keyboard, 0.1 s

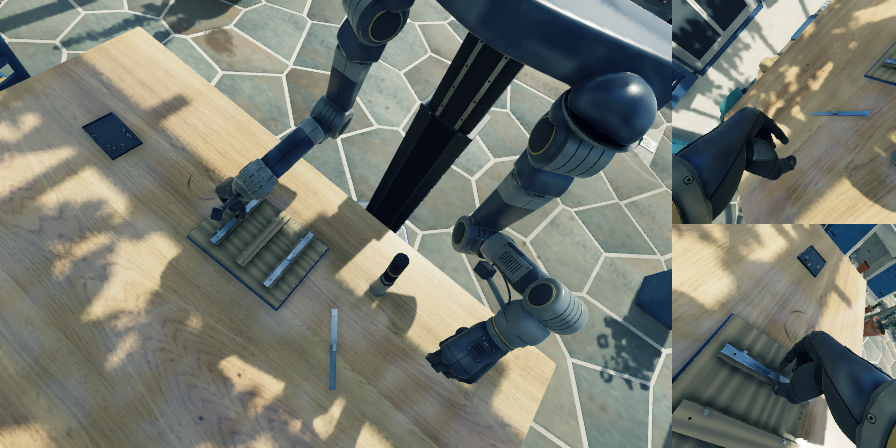R -126 857 423, 15 98 -12, -77 19 61, 11, tips 15 28 125, 15 65 125, 6 43 74, -10 40 66, -21 39 60. L 321 678 61, -1 100 3, 80 -1 60, 11, tips 15 -29 125, 15 -65 125, 7 -44 74, -10 -41 66, -21 -39 59. Base. Camera 907, 15 89 42, 99 -17 0

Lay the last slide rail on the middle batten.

R> r9 x1 L> a15 f10 w1 i2 e3 j1
